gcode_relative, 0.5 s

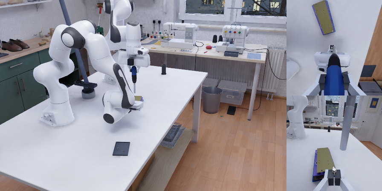R 437 -125 864, -1 100 -5, 100 1 6, 2. L 449 -103 1060, -1 -2 -100, 100 0 -1, 28. Camera 1158 -1452 1587, -40 82 -42, 91 42 -2

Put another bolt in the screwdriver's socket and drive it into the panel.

T1 G91 G1 X-16.6 Y42.6 Z7.4 A-21.5 B-20.9 C10.9 S0.0
T2 G91 G1 X41.7 Y84.8 Z18.7 A0.0 B0.0 C0.0 S0.0
